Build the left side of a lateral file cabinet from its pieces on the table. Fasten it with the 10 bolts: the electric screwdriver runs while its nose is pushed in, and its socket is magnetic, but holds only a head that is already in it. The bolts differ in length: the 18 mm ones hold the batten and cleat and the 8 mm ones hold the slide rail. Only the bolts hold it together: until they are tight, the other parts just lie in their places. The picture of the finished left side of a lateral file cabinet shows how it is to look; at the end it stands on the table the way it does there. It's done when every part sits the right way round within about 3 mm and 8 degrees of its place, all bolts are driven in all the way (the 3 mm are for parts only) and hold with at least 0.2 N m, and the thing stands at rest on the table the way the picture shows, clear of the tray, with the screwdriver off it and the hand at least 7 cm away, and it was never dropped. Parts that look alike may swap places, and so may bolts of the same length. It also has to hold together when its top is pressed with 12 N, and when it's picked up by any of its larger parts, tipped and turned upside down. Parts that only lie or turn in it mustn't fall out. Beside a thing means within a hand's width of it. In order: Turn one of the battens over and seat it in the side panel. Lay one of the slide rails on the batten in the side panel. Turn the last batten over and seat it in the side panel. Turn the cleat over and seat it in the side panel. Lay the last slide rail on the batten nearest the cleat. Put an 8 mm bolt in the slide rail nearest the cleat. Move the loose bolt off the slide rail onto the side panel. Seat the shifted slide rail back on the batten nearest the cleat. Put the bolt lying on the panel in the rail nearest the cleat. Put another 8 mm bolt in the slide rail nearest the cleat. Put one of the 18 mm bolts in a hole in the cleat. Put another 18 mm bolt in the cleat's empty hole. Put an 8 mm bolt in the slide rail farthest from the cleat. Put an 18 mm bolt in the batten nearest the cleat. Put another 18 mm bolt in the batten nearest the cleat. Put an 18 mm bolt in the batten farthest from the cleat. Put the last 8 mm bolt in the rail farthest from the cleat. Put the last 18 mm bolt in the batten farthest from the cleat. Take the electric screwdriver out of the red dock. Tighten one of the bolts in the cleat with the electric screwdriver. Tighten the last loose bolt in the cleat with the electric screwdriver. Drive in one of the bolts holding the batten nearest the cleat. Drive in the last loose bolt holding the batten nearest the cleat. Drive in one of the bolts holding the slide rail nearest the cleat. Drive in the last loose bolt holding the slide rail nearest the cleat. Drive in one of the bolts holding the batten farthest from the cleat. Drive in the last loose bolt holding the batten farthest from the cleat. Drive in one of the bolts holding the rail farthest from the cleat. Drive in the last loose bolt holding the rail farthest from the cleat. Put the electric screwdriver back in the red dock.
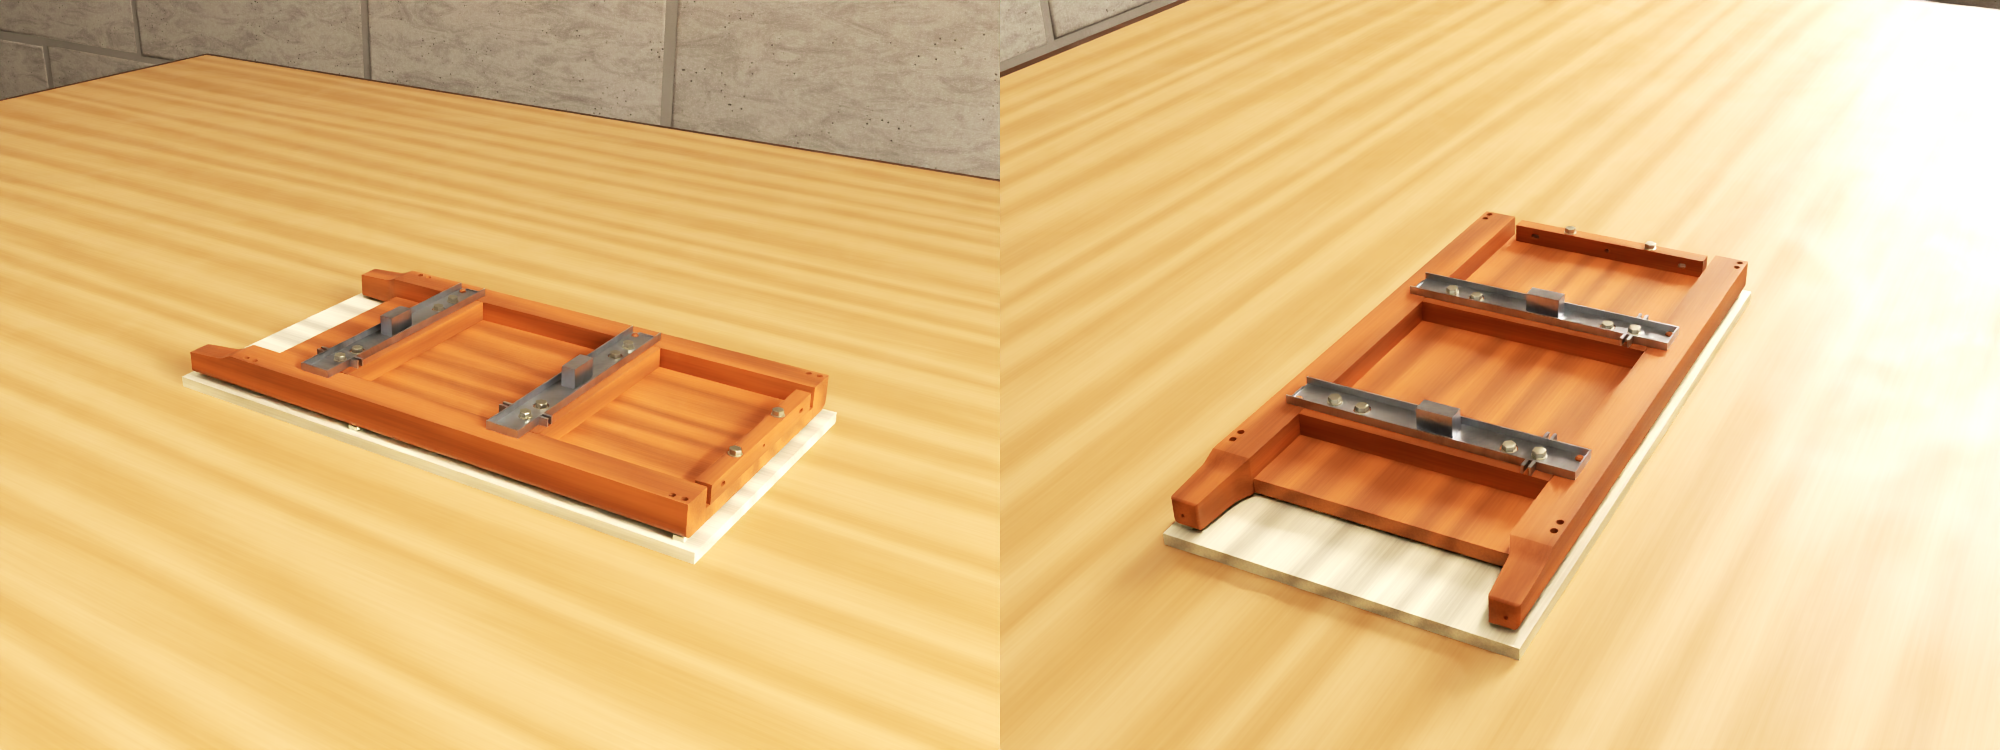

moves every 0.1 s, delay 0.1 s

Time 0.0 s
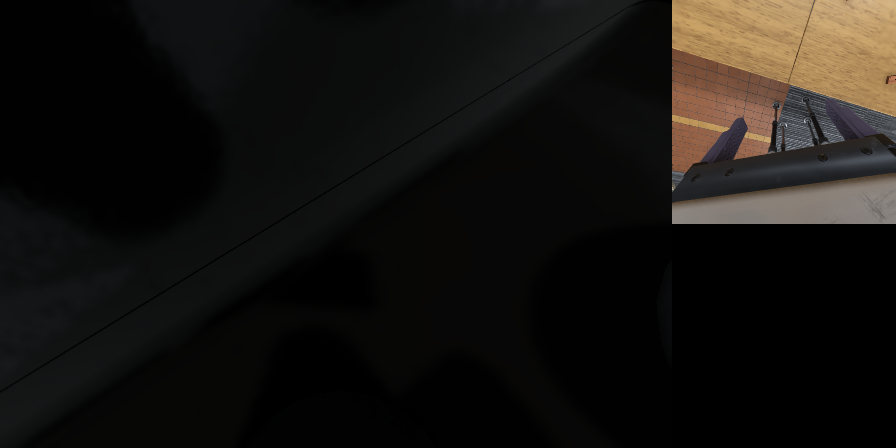C569 R450568318500600500582500558110e534541325 E465569

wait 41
E501499
E510484
E527456
E545426
E555410
